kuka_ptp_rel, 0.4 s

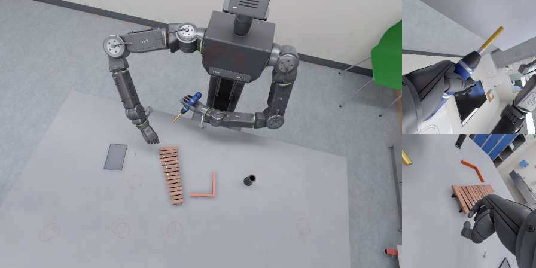R joints 76 75 -119 103 110 -17 -49, 411 -313 63, -1 1 -100, 61 79 0, 3, tips 15 28 90, 15 51 92, 6 36 62, -8 33 55, -18 33 50. L joints 21 17 -77 105 -78 34 -58, 209 -205 190, -10 -86 51, 46 41 78, 0, tips 20 -49 101, 18 -57 103, 4 -37 104, -10 -42 100, -24 -44 90. Torso joints 774. Base. Camera 782 -15 1137, -40 -5 -92, -24 97 5

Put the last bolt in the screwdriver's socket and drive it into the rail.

R: PTP_REL {A1 -3.45, A2 -1.17, A3 2.62, A4 -2.01, A5 4.86, A6 -1.39, A7 -7.46}
R: GRIP(3.5)
L: PTP_REL {A1 -0.26, A2 -0.60, A3 -0.01, A4 -0.44, A5 -0.07, A6 0.83, A7 -3.50}
L: SET_middle({middle_x -0.1, middle_y 0.3, middle_z 0.5})
